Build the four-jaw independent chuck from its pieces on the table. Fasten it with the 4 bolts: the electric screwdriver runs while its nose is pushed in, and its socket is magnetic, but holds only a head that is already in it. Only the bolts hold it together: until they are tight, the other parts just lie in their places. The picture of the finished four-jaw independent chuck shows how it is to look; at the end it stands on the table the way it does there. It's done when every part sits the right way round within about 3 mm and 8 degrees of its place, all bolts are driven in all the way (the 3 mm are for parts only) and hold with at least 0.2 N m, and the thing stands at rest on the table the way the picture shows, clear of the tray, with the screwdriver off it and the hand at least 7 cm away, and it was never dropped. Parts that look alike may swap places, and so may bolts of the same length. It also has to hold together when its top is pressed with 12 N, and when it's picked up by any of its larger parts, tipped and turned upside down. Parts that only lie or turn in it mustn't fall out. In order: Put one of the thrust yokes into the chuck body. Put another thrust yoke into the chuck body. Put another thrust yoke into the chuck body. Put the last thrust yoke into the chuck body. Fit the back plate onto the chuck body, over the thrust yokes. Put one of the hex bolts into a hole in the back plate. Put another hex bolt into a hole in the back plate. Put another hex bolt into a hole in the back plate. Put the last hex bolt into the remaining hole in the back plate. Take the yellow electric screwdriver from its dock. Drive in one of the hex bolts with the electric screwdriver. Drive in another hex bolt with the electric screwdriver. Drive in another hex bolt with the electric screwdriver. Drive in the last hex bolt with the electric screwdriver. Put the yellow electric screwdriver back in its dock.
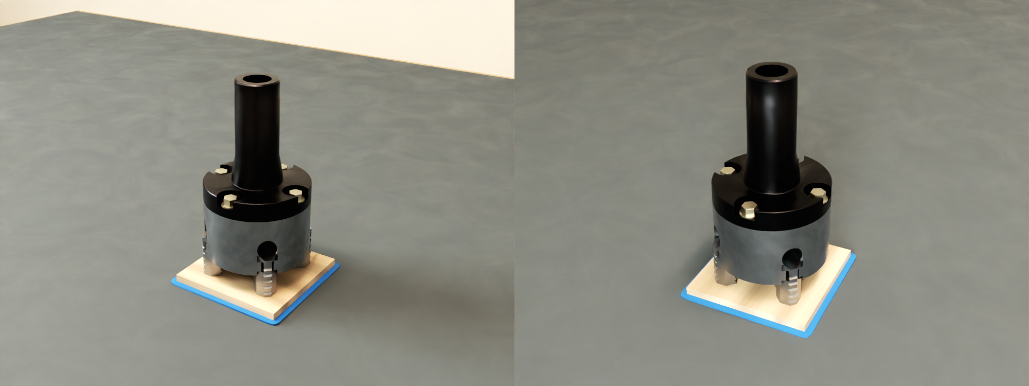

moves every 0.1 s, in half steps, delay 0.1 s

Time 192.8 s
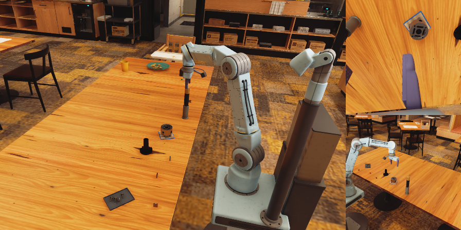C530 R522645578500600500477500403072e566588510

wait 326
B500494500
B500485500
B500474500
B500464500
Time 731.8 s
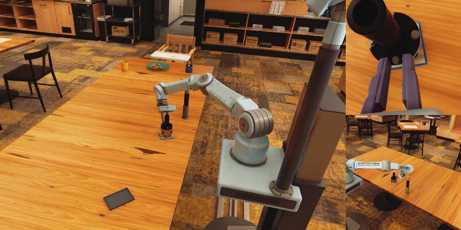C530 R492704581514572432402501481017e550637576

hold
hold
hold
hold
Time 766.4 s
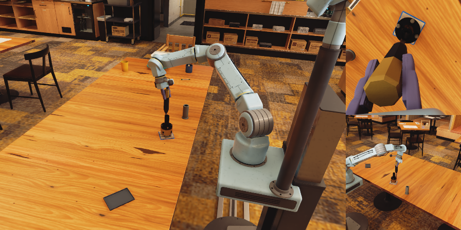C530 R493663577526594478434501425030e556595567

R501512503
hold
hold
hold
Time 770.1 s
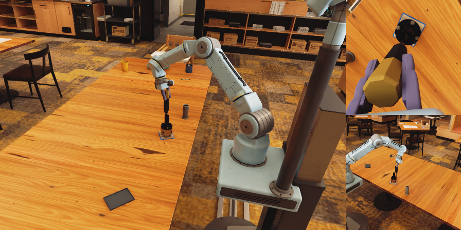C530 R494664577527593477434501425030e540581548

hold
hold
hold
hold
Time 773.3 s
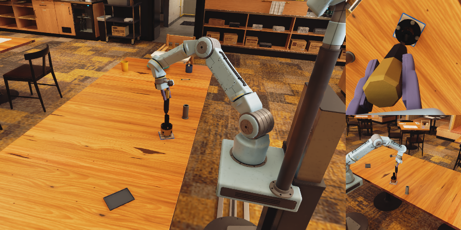C530 R494664577527593477434501425030e540581548

hold
hold
hold
hold
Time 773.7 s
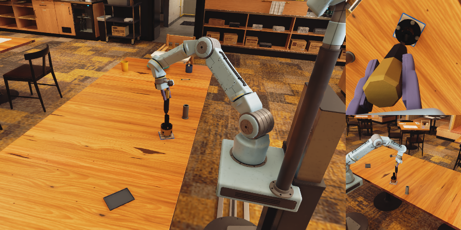C530 R494664577527593477434501425030e540581548

hold
hold
hold
hold
hold
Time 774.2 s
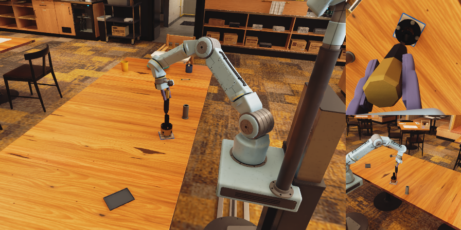C530 R494664577527593477434501425030e540581548

hold
hold
hold
hold
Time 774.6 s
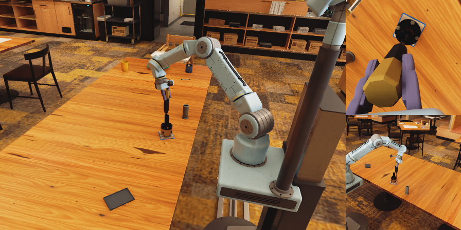C530 R494664577527593477434501425030e540581548

hold
hold
hold
hold
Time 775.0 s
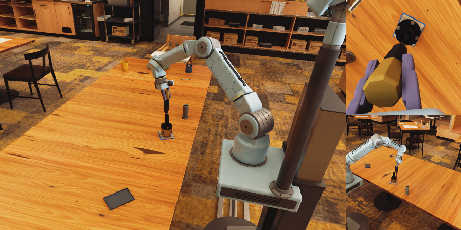C530 R494664577527593477434501425030e540581548

hold
hold
hold
hold
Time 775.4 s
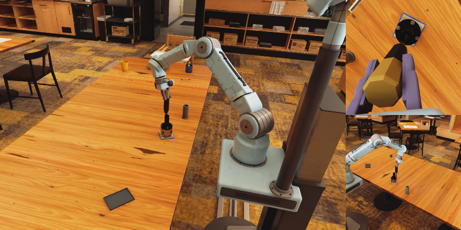C530 R494664577527593477434501425030e540581548

hold
hold
hold
hold
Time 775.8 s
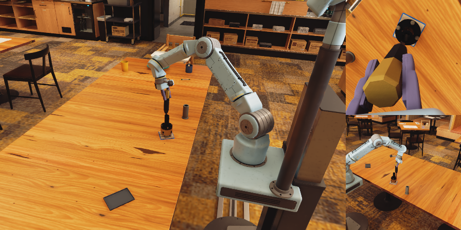C530 R494664577527593477434501425030e540581548

hold
hold
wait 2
R499504502
R499496502
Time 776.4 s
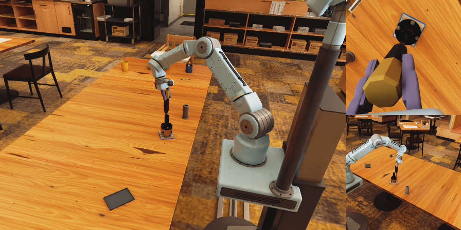C530 R494664577527593477434501425030e540581548

R499484502
R499474502
R508468501
R522470499498500499500
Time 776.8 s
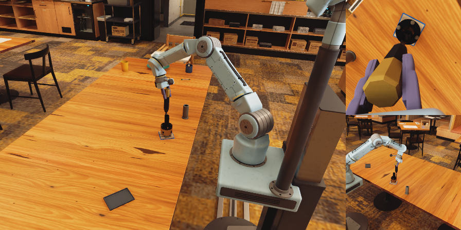C530 R494661577527594477434500425030e541579547

R534484489
R537496475499500497500
R528496459
R510496450
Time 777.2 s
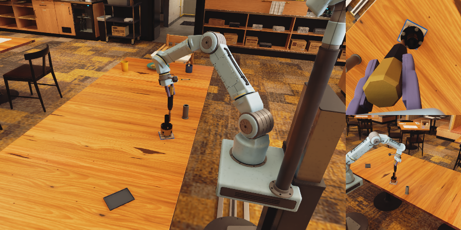C530 R500658574527593476434500425030e546574545

R492500452
R476502461
R472502477
R478504490
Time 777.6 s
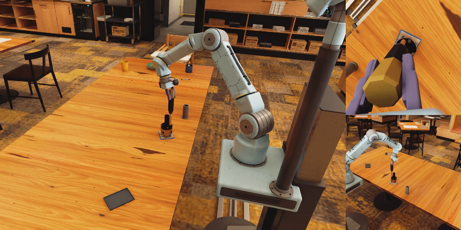C530 R499658564527593476434500425030e546570540

R489502496
hold
hold
hold
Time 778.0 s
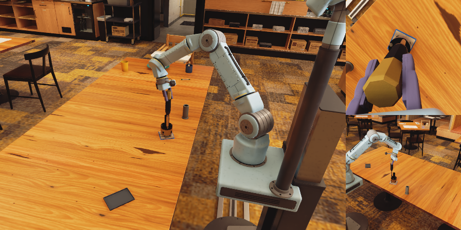C530 R496658563527593476434500425030e544571540

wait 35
R499500502
R499506502
R499510502
R499510502
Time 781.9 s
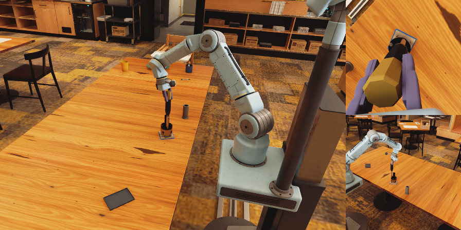C530 R496660563527593476434500425030e544571540

R499510502
R500512500
R500514500
hold
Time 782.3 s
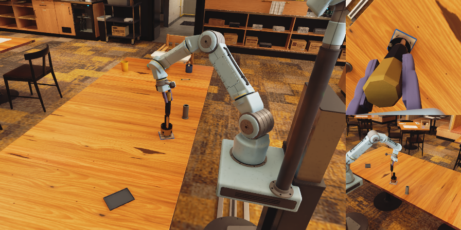C530 R496661563528593476434500425030e543572541

hold
hold
R498510499
R498510499
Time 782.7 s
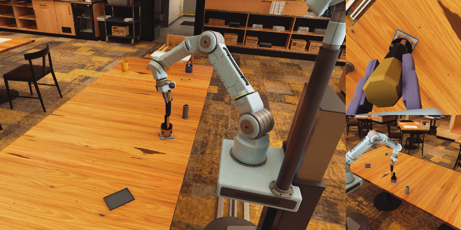C530 R496662563529593476434502425030e542573541

hold
hold
hold
hold
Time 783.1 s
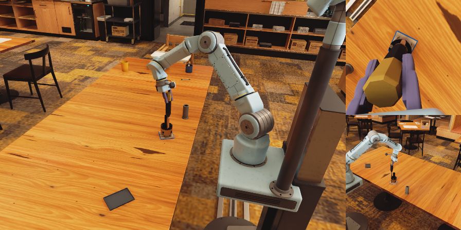C530 R496661563529592475434500425030e542573541

R501512503502500501500
R498510499
hold
hold
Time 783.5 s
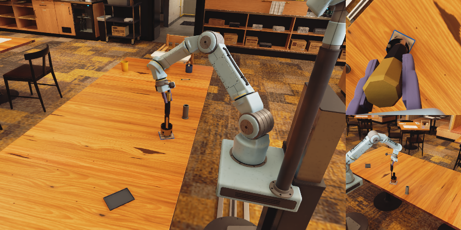C530 R495662563527593475434499425030e542573542

hold
R499510497
hold
hold
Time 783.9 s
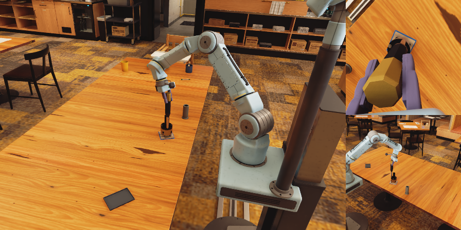C530 R495662563528593475434499425030e542573541

hold
hold
hold
R502512505
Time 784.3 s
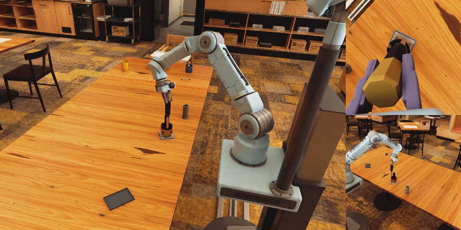C530 R495662563527593475434499425030e542573541

hold
hold
hold
hold
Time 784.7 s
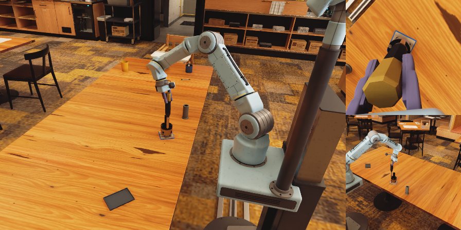C530 R495662563528593475434499425030e542573541

hold
R501510496
hold
hold
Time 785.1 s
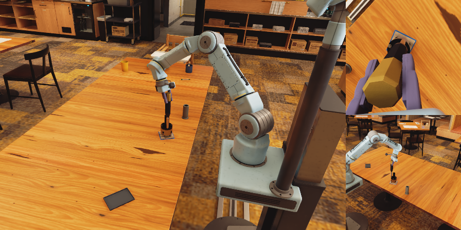C530 R495662563527593475434499425030e542573541

hold
R501512498
hold
hold
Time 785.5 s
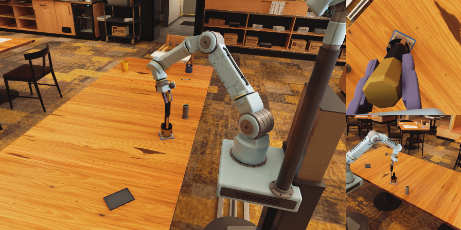C530 R495662563527593475434499425030e542573542

hold
hold
hold
Re447488436
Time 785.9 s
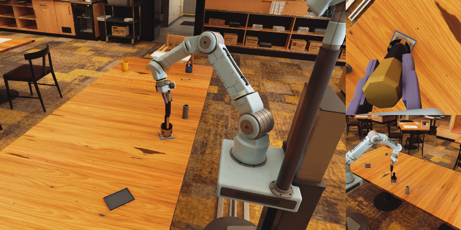C530 R495662563528593474434499425030e542573541

hold
hold
hold
hold
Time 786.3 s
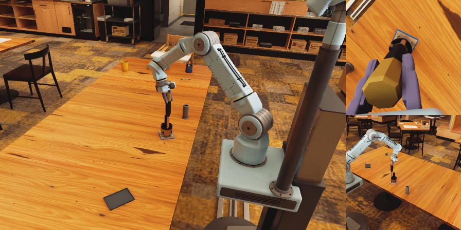C530 R496662563530592476434501425030e535571533

hold
hold
hold
R496512499
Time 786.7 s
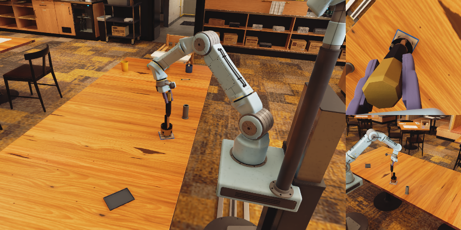C530 R496662563530592476434502425030e535571533

hold
hold
R501510496
hold
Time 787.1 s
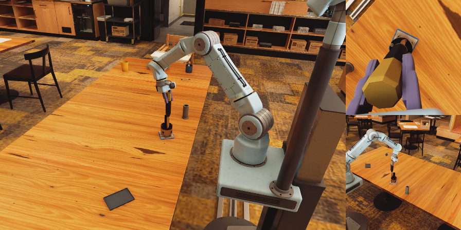C530 R496662563529592476434501425030e535572533

R501512503
hold
hold
hold
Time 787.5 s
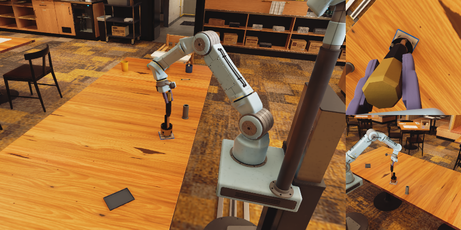C530 R496662563530592476434502425030e535571533

hold
hold
R501510496
hold
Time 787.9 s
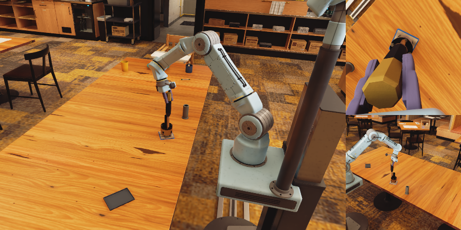C530 R496662563530592476434502425029e535571533

hold
R503512503
hold
hold
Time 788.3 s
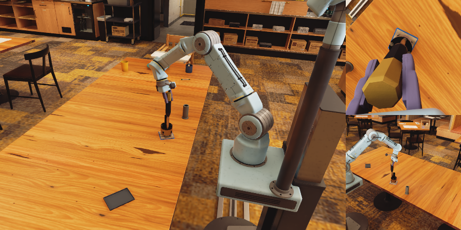C530 R496662564529593477434502425030e536571533

hold
hold
hold
hold
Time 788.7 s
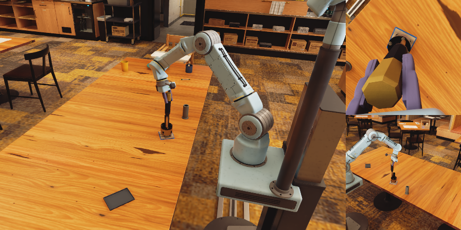C530 R496662564527593477434501425030e536571533

hold
R499512502
hold
hold
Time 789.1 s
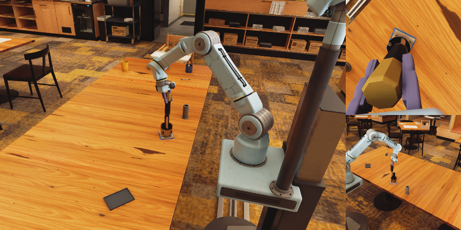C530 R496662564527593477434501425030e536571533

hold
R499512502
Re480500478
hold
